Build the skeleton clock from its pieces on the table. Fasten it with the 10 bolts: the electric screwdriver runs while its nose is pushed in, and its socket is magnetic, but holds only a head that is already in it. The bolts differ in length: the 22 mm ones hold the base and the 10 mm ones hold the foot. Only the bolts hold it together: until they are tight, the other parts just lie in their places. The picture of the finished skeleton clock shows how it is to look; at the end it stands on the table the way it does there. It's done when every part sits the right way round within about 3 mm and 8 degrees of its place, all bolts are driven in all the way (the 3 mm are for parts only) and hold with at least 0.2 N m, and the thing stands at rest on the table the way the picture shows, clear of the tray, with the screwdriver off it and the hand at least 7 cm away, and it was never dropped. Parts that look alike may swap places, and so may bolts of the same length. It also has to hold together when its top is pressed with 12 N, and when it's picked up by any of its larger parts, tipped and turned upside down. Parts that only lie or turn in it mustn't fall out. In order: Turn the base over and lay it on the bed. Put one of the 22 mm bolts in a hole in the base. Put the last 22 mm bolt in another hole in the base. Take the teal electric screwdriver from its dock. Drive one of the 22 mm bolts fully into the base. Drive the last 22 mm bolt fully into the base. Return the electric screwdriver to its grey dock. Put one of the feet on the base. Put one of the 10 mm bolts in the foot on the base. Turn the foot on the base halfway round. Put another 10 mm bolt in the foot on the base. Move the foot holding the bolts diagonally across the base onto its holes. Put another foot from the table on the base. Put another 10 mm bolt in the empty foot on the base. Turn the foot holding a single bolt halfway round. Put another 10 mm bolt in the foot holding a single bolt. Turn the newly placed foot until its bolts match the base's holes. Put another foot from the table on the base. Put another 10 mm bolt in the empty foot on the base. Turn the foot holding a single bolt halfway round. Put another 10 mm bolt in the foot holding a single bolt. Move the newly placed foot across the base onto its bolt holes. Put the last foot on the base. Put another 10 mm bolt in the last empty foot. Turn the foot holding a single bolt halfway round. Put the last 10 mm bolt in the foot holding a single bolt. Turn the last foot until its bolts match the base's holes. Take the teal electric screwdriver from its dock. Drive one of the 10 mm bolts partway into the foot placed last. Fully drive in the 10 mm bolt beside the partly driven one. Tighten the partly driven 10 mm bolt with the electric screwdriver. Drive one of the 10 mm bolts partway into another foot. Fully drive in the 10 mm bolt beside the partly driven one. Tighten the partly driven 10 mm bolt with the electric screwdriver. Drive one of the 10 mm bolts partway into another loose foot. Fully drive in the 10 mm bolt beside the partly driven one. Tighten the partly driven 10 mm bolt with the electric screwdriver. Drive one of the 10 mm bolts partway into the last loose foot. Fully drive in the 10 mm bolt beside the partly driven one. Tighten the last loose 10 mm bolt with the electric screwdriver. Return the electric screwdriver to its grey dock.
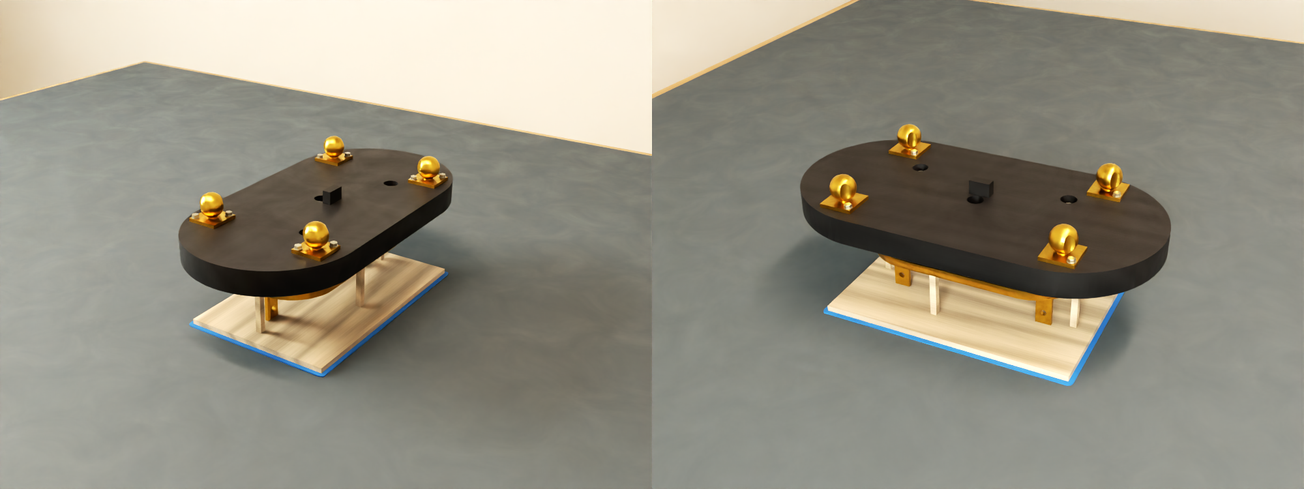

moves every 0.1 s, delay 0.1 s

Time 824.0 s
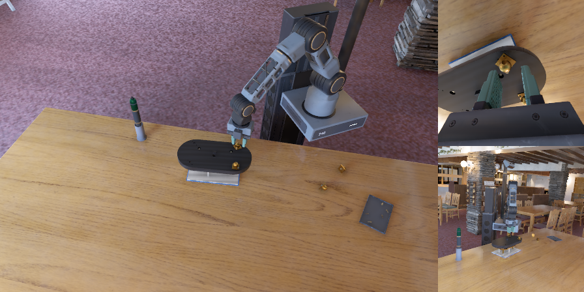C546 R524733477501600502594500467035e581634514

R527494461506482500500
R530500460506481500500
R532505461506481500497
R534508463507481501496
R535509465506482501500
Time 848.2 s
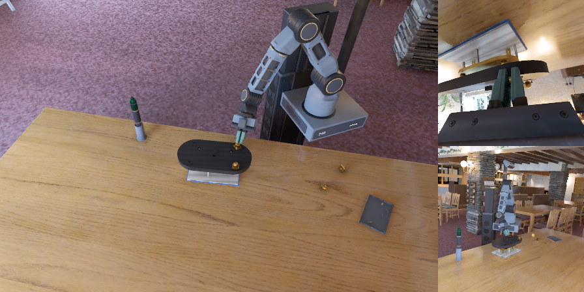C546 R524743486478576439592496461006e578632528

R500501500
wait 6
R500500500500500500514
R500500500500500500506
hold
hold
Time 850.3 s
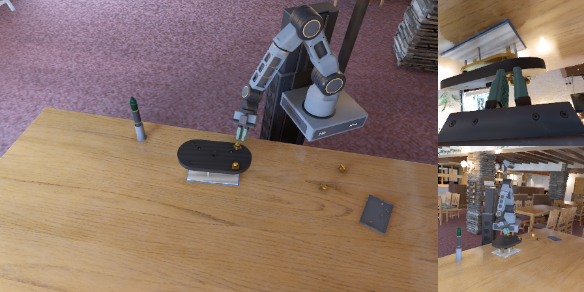C546 R525740488478576439592496461012e580630530

hold
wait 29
R499497498500497501500
R498493496500494504505
R498486493501489509500
R498480490502483512503
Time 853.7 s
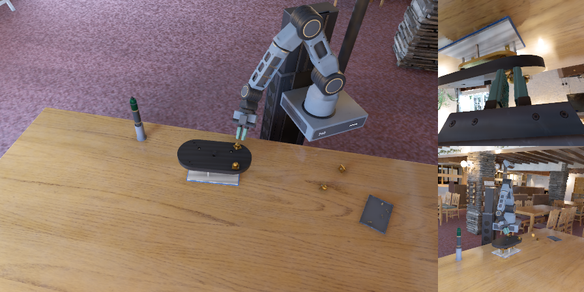C546 R525739488479575438594498465012e581630530

R499481488504478514500
R502485487505475515500
R504490488505473515500
R506495489506472514500
R506497490506472513503
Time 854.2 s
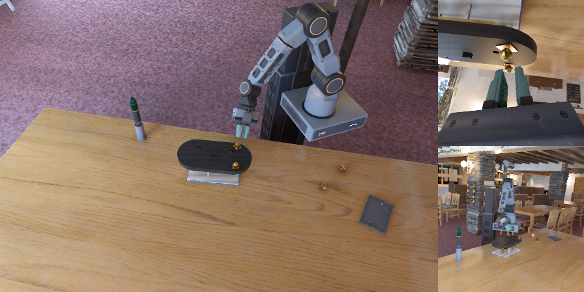C546 R525730481485575436596525508015e585628529

R506498492506472513505
R506499493506471513500
R506500494506471512506
R506501496506471512500
R505501498506471512500
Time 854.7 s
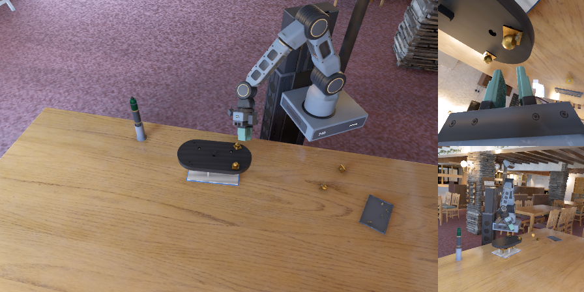C546 R528729477500581442568543559021e585628527

R503502499506472511500
R502503500507472511503
R501503500507471512500
R500503501506471511500
R499503503507471510500
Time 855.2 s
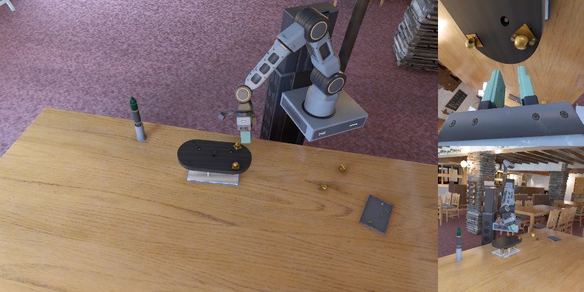C546 R530730476510589456515543589024e584629524

R498504503507471511504
R497504503507471511500
R495503504508471510500
R493502504508471509500
R492502503508471509503
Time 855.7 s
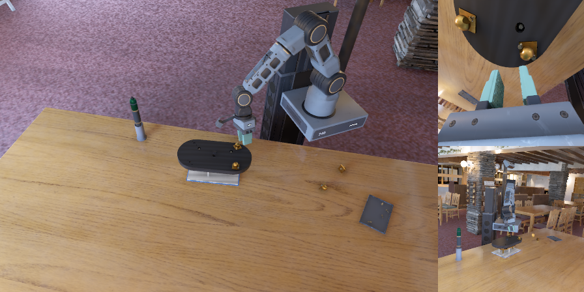C546 R529732478511596475456527586028e582631520

R491502503508471509500
R490502503509471509500
R489502503509473508500
R489503502508476507500
R493504501505484504500
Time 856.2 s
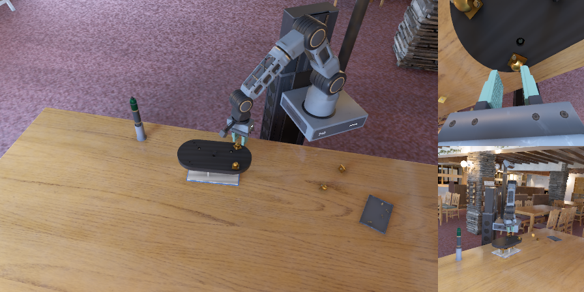C546 R523733480503600496414505551031e581633517

R498506500502494501504
hold
R500501500
hold
R500500500500500501497
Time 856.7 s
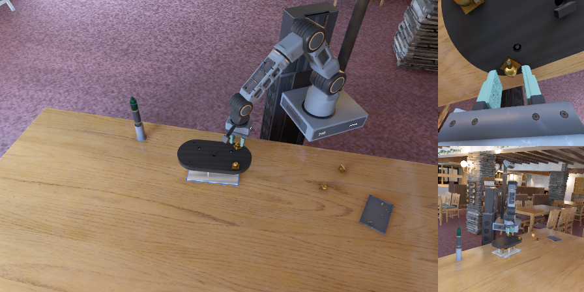C546 R522735480500600501407500538035e580634515

hold
hold
hold
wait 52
R500501500
R500504500
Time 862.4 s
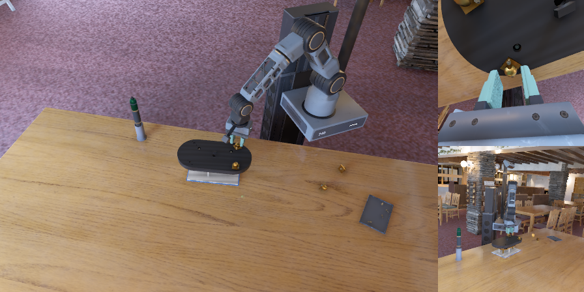C546 R521735480499600501407499538032e580634515

R501507500
R501509500
R500509500
R500508500
R500506500
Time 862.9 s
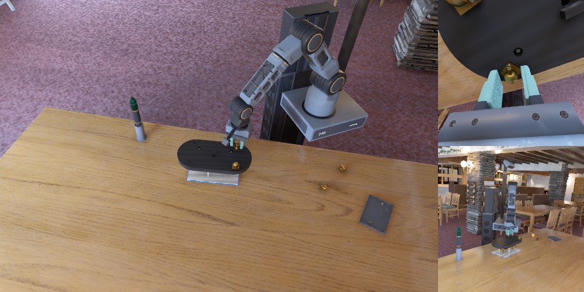C546 R522740480499600501407499538032e578636514

hold
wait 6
R500500500500500500496
hold
hold
hold
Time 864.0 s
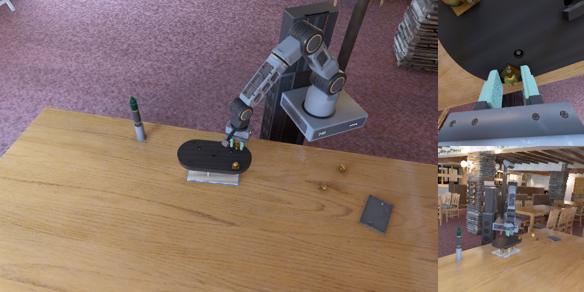C546 R522741480499600501407499538028e578636514

R500500500500500500496
hold
R500500500500500500496
hold
R500500500500500500496
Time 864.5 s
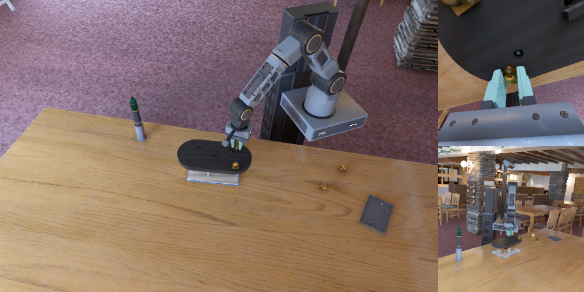C546 R522741480499600501407499538020e578636514

hold
R500500500500500500496
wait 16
R500498500
R500495500
R500494500499496500500
R500494500500485500500
R500496500500475500500
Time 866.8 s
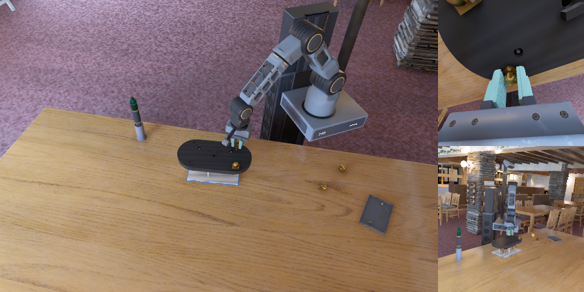C546 R522739480499600500407499536020e578636514

R500498499500468500500
R500499500500464500500
R501499500500463500500
R501499501500465500500
R500500500500468500500
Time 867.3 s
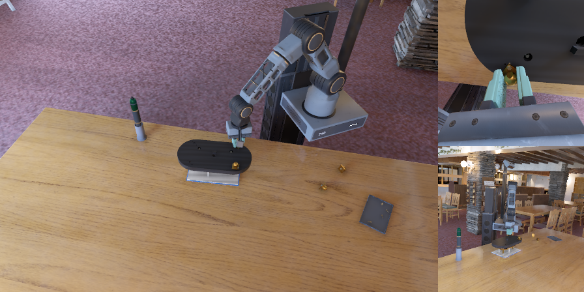C546 R522738480499600500403499476020e579635515

R500500500500475500500
R500500500500483500500
R500500500500491500500
R500500500500497500500
R500500500500499500500
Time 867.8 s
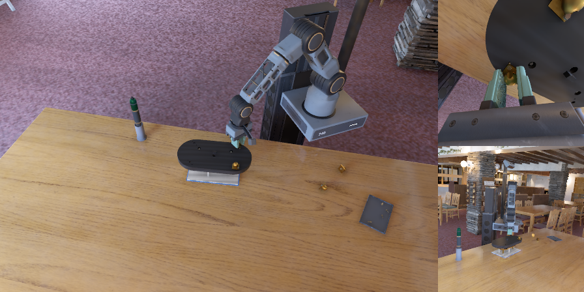C546 R522738480500600499421499439020e579635515

hold
hold
hold
hold
hold
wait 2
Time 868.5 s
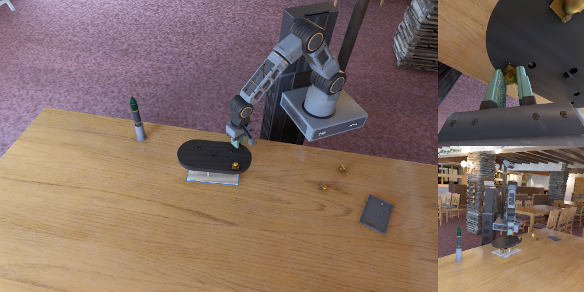C546 R522738480500600499421499438020e579635515

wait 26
R500501500
R500503500
R500504500
R500504500
hold
R500501500
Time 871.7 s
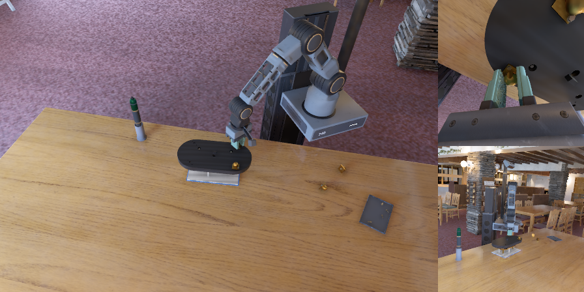C546 R522740480500600499421500438020e578636514

hold
hold
R500500500
hold
R500501500
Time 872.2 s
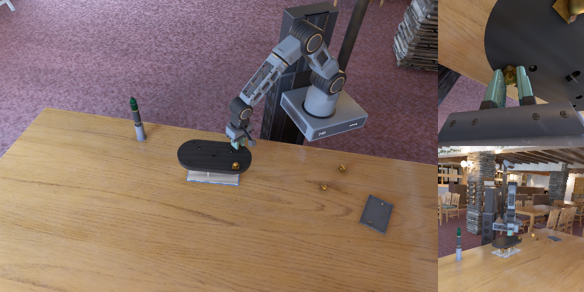C546 R522740480500600499421499438020e578636514

R500501500
R500502500
R500502500
hold
hold
hold
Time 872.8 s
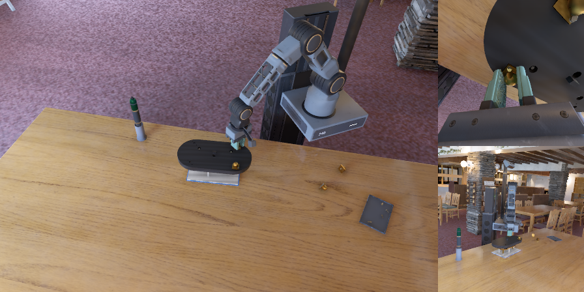C546 R522741480500600499421499438020e578636514

hold
hold
hold
hold
R500501500500500500514
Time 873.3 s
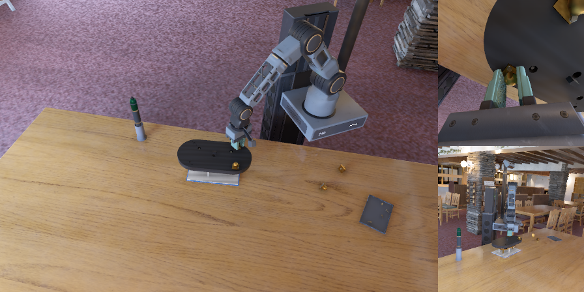C546 R522741480500600499421499438020e578636514

R500501500500500500512
hold
hold
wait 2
R500498500
R500492500
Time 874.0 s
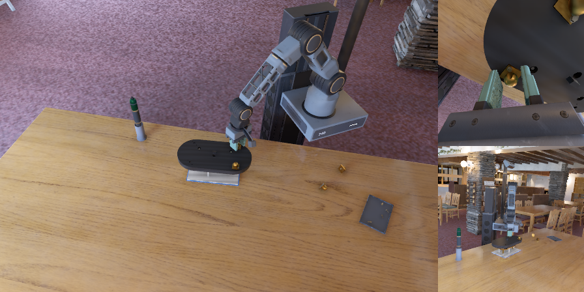C546 R522741480500600499421499438032e577636514

R500487500
R500486500
R500489500
hold
R500499500
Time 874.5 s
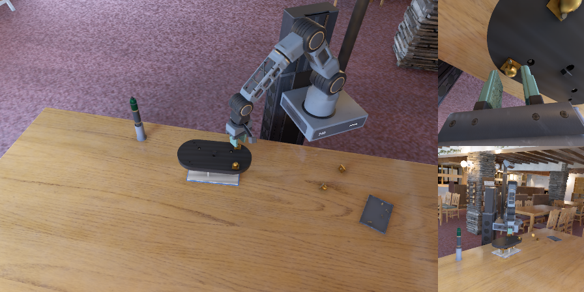C546 R522735480499600499421499438032e580634515

hold
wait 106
R502499499500501500500
R505496495501502500500
R511493490501505501500
R519491483502510501500
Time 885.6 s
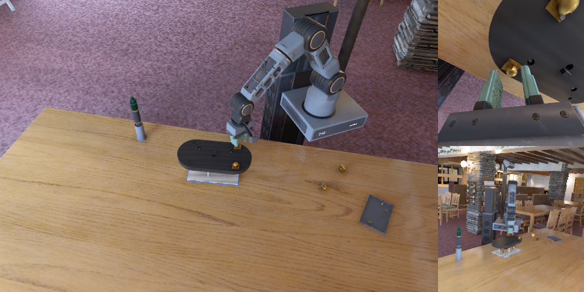C546 R523734479500600500420500440032e581634515

R528493477502514502500
R535500473502517503500
R540505473502518503500
R543508473502519503500
R544509475501519503504
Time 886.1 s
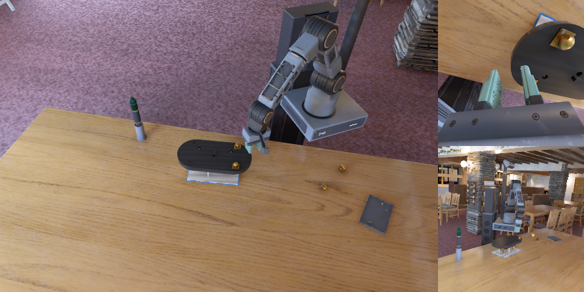C546 R539733467496600504407498463032e590631510

R545509478500519504500
R547509482500520505500
R547508484499520505500
R547506487498519504500
R548504490497520505500
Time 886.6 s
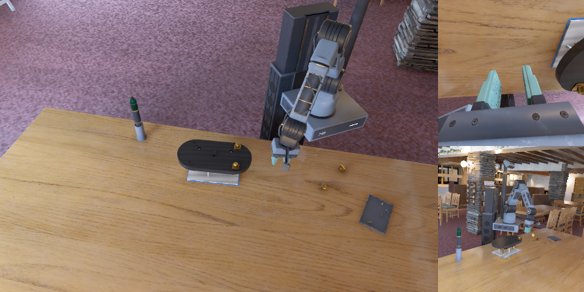C546 R564738455489599508401489499036e600630504

R548504493497520505500
R548506496496519504500
R546507499495519504503
R546507501494519504500
R545507503494518503500
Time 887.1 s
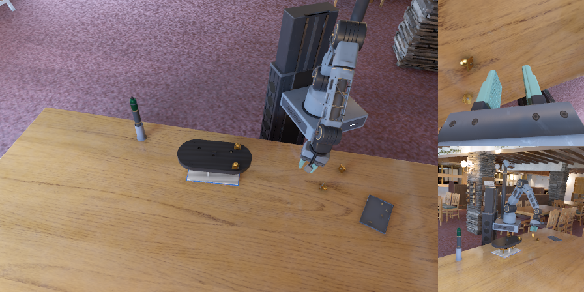C546 R591741451482598507409481536036e612628503

R545508506494518502500
R545509509493519502496
R544510512493519502500
R542511514492518501500
R539510517492517500500
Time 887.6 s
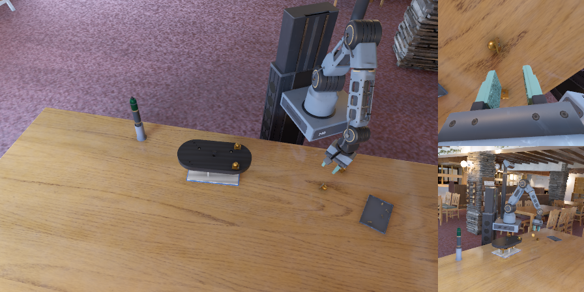C546 R616745455477597501428482568035e623628503

R538510520493518499500
R536510521493518498500
R534510523493517498500
R530510524494516498500
R521512519495513498500
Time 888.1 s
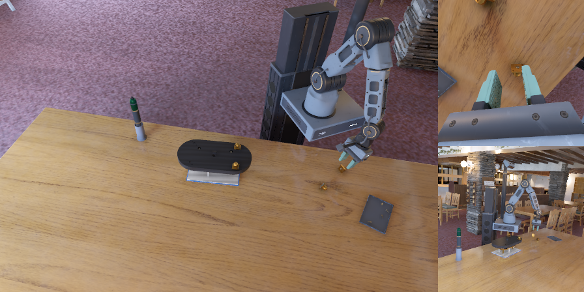C546 R637751466477597495454494589035e633627506

R510517510497508498500
R502517504
R498513501
R498507500
hold
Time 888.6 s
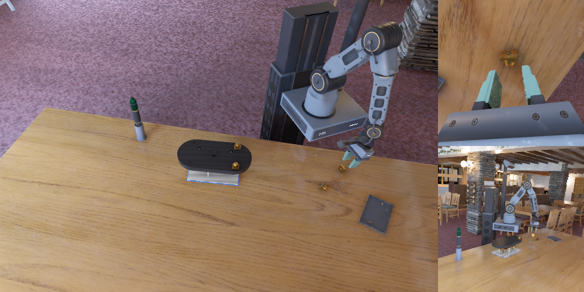C546 R642759471478597493466500594035e639631502

hold
R500500500
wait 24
R500501500
R499505500
R499508499500501500500
